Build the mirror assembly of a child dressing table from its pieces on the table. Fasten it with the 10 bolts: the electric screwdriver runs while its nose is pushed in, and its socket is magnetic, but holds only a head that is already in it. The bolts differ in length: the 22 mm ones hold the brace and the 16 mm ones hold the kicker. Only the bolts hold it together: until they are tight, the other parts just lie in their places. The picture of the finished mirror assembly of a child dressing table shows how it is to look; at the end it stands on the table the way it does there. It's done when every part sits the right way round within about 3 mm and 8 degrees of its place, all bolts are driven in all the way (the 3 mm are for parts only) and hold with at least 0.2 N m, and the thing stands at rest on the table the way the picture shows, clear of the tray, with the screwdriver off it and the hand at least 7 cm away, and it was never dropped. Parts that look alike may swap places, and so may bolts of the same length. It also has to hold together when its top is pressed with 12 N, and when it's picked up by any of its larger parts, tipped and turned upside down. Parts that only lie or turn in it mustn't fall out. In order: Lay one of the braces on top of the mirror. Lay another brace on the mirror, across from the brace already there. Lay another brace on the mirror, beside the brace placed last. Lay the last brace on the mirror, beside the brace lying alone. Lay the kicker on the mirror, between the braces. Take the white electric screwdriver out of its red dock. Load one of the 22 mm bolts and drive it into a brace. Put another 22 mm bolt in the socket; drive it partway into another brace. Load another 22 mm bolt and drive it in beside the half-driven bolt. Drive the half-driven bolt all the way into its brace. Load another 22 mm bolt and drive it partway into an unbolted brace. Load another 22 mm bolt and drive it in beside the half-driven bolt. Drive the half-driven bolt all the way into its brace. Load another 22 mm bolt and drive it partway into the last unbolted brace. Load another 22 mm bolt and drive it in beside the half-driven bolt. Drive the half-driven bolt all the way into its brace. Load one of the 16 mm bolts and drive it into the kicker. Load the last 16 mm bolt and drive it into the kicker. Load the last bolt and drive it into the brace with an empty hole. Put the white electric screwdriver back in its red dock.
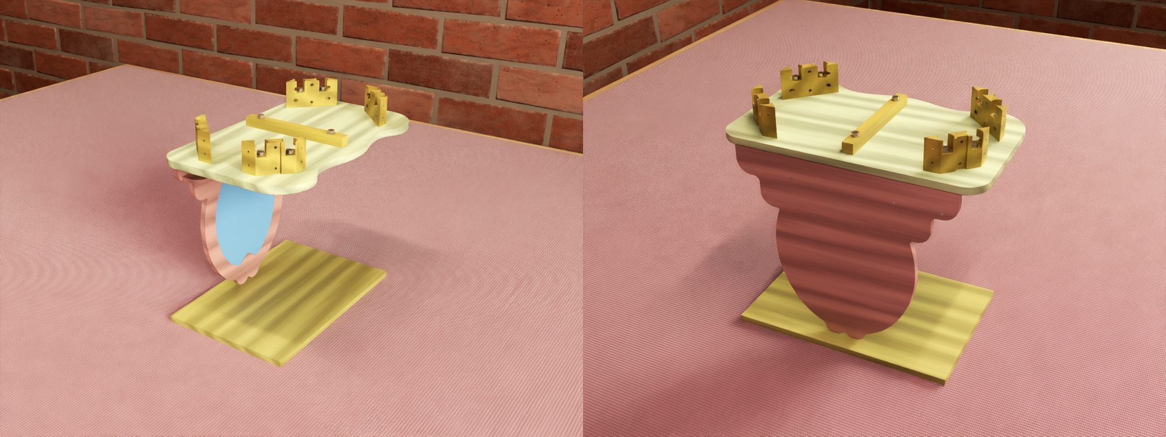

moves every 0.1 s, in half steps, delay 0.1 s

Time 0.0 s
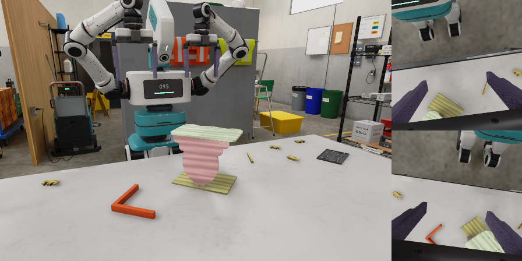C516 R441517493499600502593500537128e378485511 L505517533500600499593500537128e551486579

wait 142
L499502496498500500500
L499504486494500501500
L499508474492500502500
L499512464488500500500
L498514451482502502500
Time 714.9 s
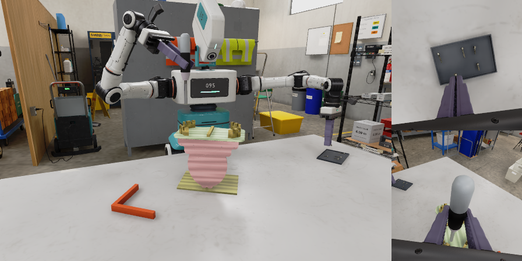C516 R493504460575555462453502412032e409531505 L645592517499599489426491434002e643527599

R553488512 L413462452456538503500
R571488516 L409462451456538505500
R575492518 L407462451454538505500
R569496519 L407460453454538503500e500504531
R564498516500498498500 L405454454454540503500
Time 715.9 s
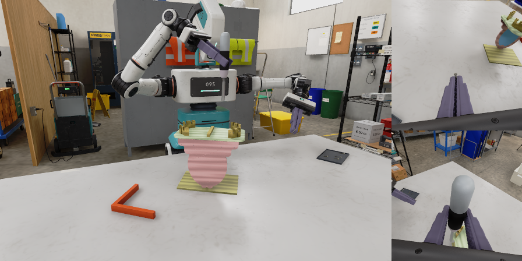C516 R527503467575555463454502411032e429524497 L594569493462560429408467520002e643531612

R562500512 L400456459454540503500e502504457
R564498514e552492494 L400454461454540503500
R562498516 L403454462454538503500e496530438
R562498516 L404456466454536503500
R554494514 L410456469456534503500
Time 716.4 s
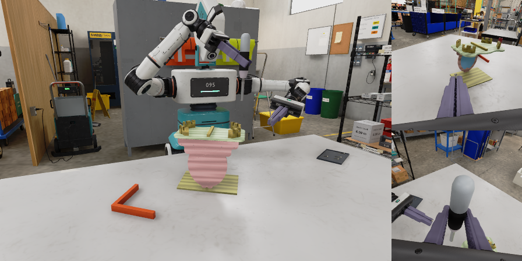C516 R545503471574555463454502411032e442520495 L567556482434527429425483564002e643536599

R543500510 L419464473462530502500
R527498505 L438468478472522502500
R511496504 L456476482484512501500
R502496502 L477486488
R500498502 L491496496
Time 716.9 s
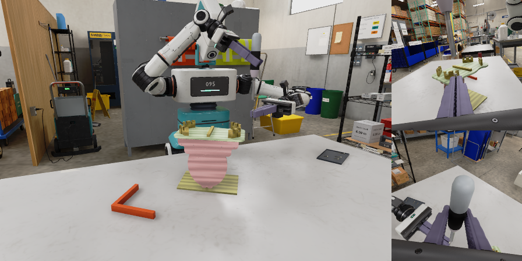C516 R553503473575555463454502411032e450517494 L550548476420509440440501580002e638549582

L498500498
hold
hold
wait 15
R500500500
R500514498
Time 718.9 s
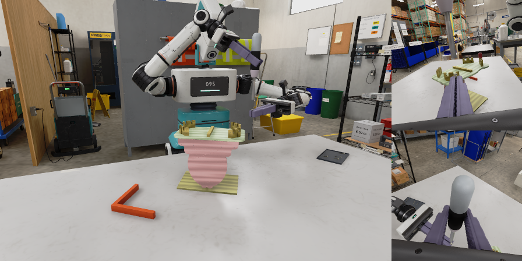C516 R553503473575555463454502411032e450517494 L549548475421509440440501580002e638549581

R501530496
R501534496
R500528498
R500520500
R500510500 L500498502
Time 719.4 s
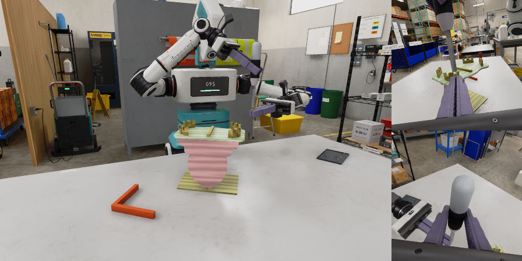C516 R553510472575555463454502411032e448522494 L549548475421509440440501580002e638549581

R498506500
R498504500
hold
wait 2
R500502502
R498502502
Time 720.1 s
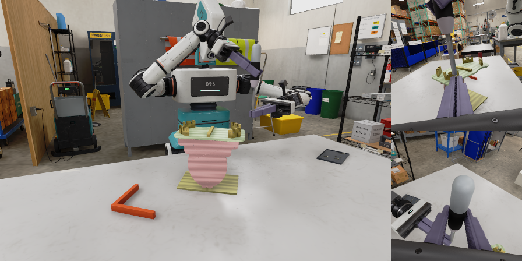C516 R553512472575555463454503411032e447523494 L549548476421510440440501580002e638549581

R496502503
R496502499
hold
R500502498
R500504500
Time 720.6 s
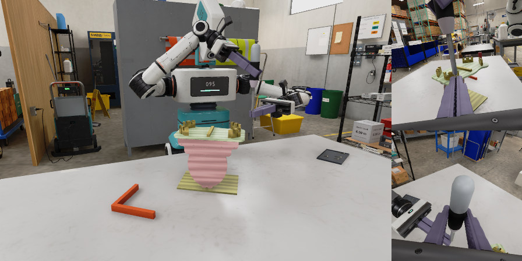C516 R553512472575555463454503411032e447524494 L549548476421510440440501580002e638549581

R502510500
R502514500
R500516500
R500516502 L498494500
R500514500
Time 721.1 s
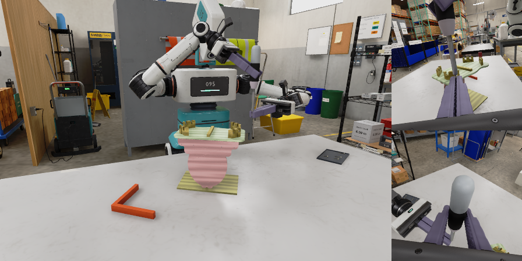C516 R553513472575555463454503411032e446524493 L550549475421510440440501580001e638548581

L500494500496502503500
hold
hold
R500500500
R502494500
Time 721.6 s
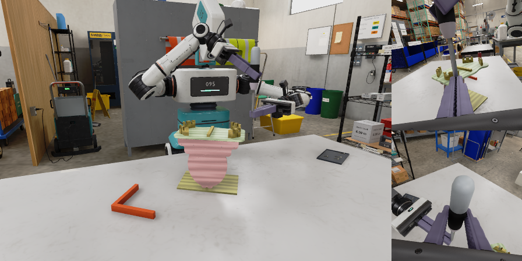C516 R553514472575555463454502411032e446525493 L550549475420510440440502580002e638549581

R502494500
hold
L498500500500500500500
hold
hold
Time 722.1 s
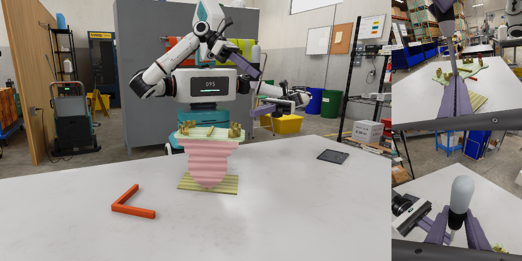C516 R553512472575555463454502411032e447524493 L549548475420509440440502580001e638549581

hold
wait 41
L500500502500500500514
L500500502500500500510
hold
hold
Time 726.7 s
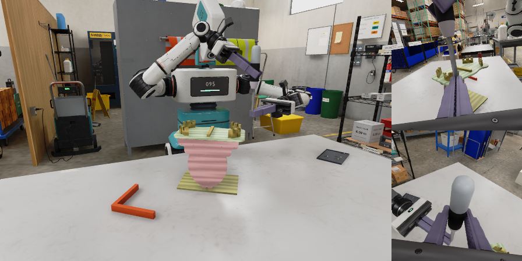C516 R553513472574555463454503411032e447524493 L549548476420509440440502580001e638549581

hold
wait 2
L500500500
R498496498 L502500502
R495496497 L505500505
R493494495 L507500507500500500496
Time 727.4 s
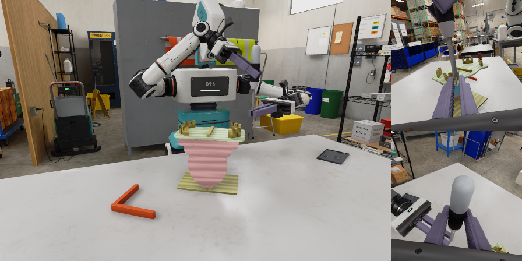C516 R553513472575555463454502411032e447524493 L550548476420509440440502580011e638549581

R489492494 L512500508
R477488486 L512500508
R456480474 L505500507502500498500
R436474466 L492498500503500495500
R421476461500498500500 L466494484507500493500
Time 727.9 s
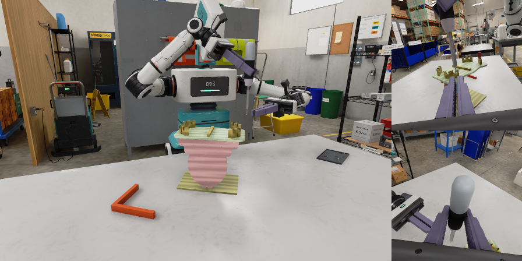C516 R545509467575555463454502411032e443524494 L552548478421510440440502580004e639549584

R414480458500494500500 L439492471510500488500
R412488458500490500500 L423490462509500486500
R414494458500488500500 L416490460511500484500
R414498458498486500500 L416492458513500483500
R412500458498484500500 L416492458511498484500
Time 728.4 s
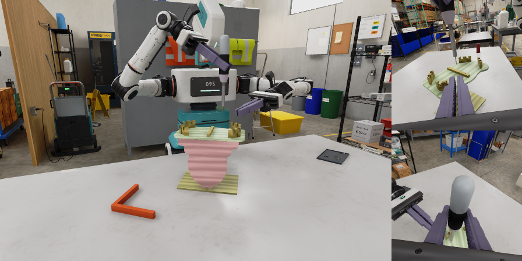C516 R522506456578555469462502408032e428526496 L533546468422525442441502581004e633533567

R412502458500486498500 L416492458511498484500e427402429
R412502458500486500500 L416490458513500483500
R416502458500486500500 L418490457511500484500
R429508463500488500500 L420494459511498485500
R452520475498492500500 L428500465509498486500
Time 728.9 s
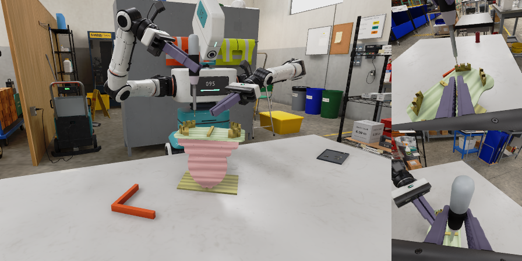C516 R499507444582554481476503403032e420528499 L510543456427543446441502581004e613511548

R473526487 L444514474508500488500
R489526496 L466532484
R498520500 L484542493502500498500
R500510500 L493544497
R500502500 L498538498
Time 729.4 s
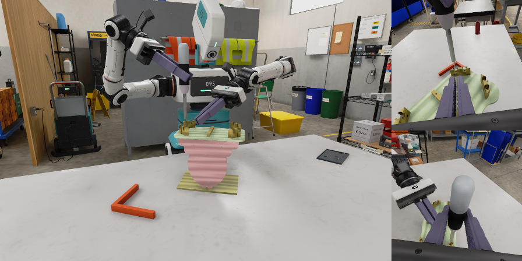C516 R493513441582554482478502402032e417531501 L499550451431551449441501581004e598508539

L498530502
L498520502
L500514500
L500512500
hold
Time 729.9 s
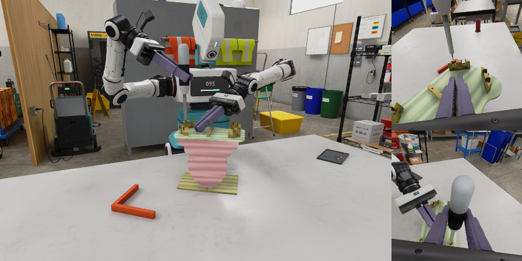C516 R493513441582554482478502402032e417531501 L499556451431550448441502581004e597511538

L500514502
hold
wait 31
R500502498
R500510498
R498516498
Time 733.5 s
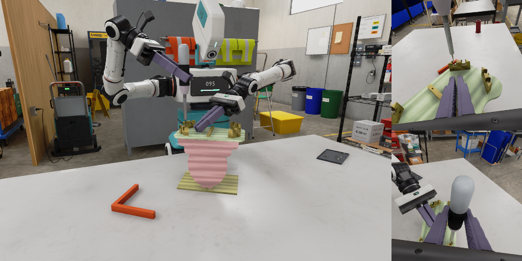C516 R493514441582554482478502402032e417531501 L499556451430549448441502581004e598512538

R498514500
R498510500
R498508498
R498504498
R498504498
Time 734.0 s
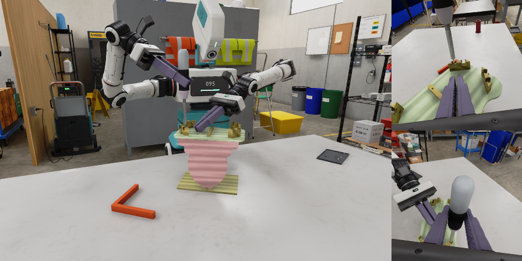C516 R493517441582554482478502402032e415534501 L499556451430549448441502581004e598512538

R500504500
R500502500
hold
hold
hold
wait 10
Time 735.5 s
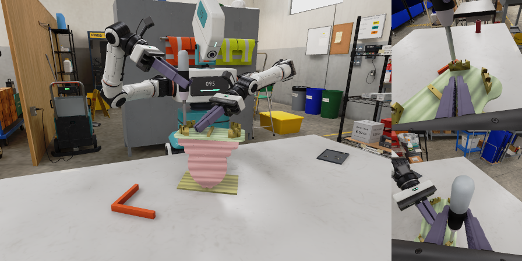C516 R493518441582554482478502402032e415534502 L499556451430549448441502581004e598512538

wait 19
R500500498
R500506500
R500512500
R500512500
R500508500502498500500
R500504498
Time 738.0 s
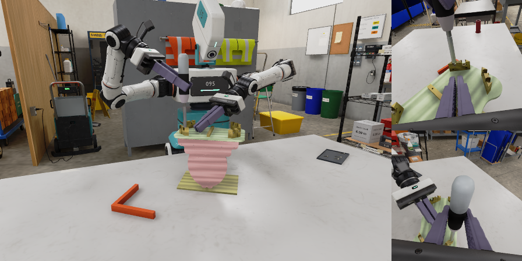C516 R493520441582554483478502402032e414536502 L499556451430549448441502581004e598512538

R500504498500500500500
hold
R500504498
hold
R502504498
R500504500
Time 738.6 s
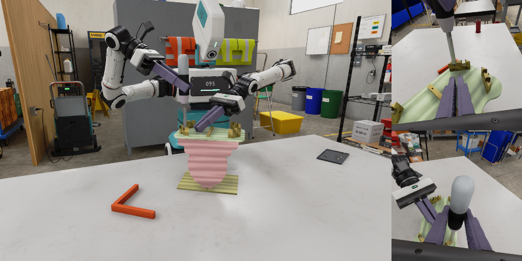C516 R493521441583554483479502402032e414536502 L499556451430549448441502581004e598512538

hold
R498504498
hold
R499502496
hold
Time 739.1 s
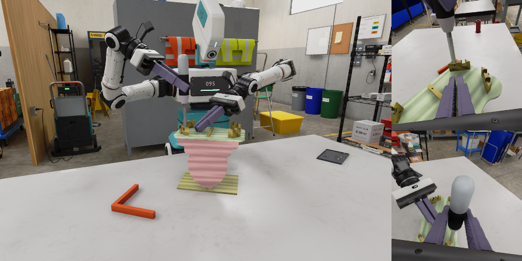C516 R493521441583553483479502402032e414536502 L499556451430549448441502581004e598512538

hold
hold
hold
R500504498
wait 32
R502500498
R502496498
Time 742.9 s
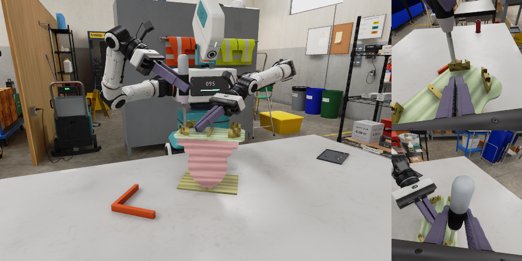C516 R493521441583554483479502402032e414536502 L499556451430549448441502581004e598512538

L500514500
R500496498
hold
R498500500
R498502500
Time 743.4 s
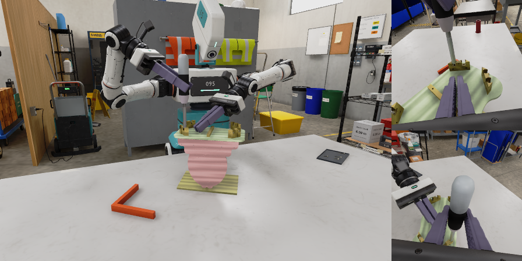C516 R493520441582554483479502402032e415536502 L499556451430549448441502581004e598512538

R498502498
R500502498
hold
hold
R500502502
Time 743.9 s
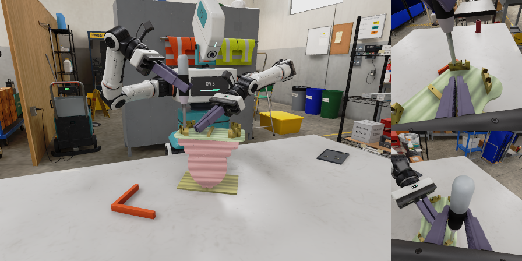C516 R493521441583554483479502402032e414536502 L499556451430549448441502581004e597512538

hold
R498502500
R497502496
hold
R502502498
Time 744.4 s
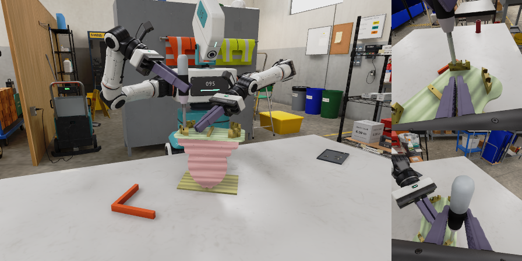C516 R492521441583553483479502402032e414536502 L499556451430549448441502581004e597512538

hold
hold
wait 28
R500504500
R500508500
R500510498
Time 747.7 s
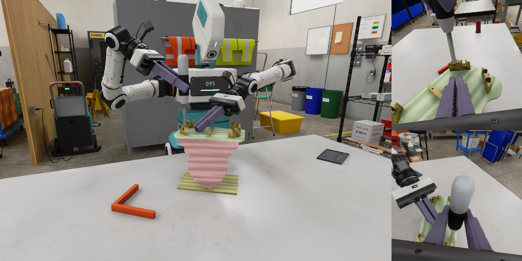C516 R493521441583554483479502402032e414536502 L499556451430549448441502581004e597512538

hold
R502510498
R502512498
hold
hold
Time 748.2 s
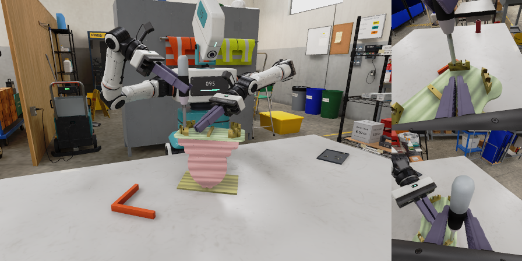C516 R493521441583554483478501402032e414537502 L499556451430549448441502581004e597512538

R502510498
hold
hold
hold
hold
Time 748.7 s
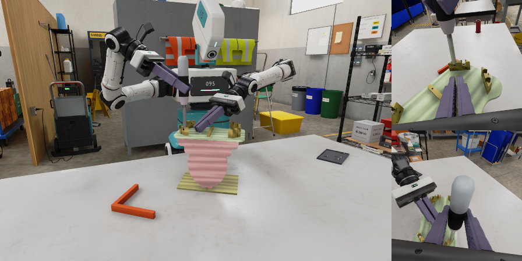C516 R493522441583554483479501402032e413537502 L499556451430549448441502581004e597512538

hold
R499508496
R499506496
hold
R502506498
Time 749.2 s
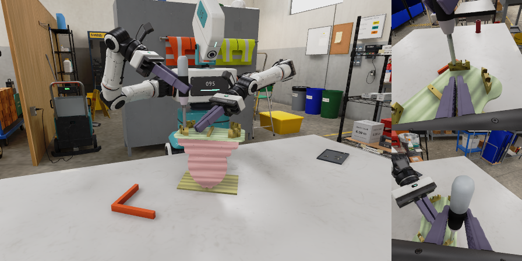C516 R493522441583553483479502402032e414537502 L499556451430549448441502581004e597512538

hold
hold
hold
hold
hold
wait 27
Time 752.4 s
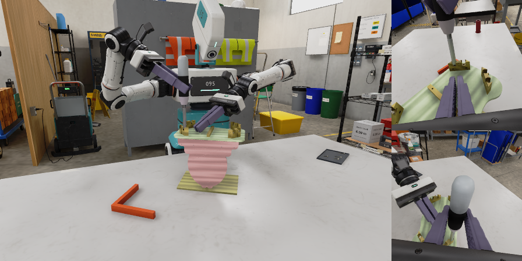C516 R493521441583554483479502402032e414537502 L499556451430549448441502581004e597512538

hold
hold
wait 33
R502502498
R502498498
R502492498
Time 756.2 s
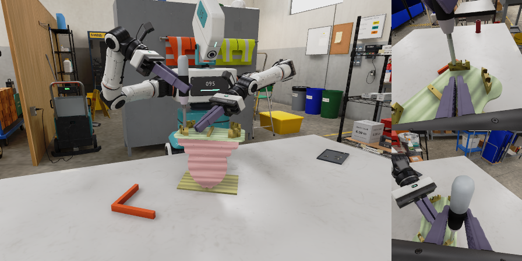C516 R493521441583554483479502402032e414537502 L499556451430549448441502581004e597512538

R502484498
R500472498
R500464500
R500458500 L500508502
R502444500 L500498502504500497506
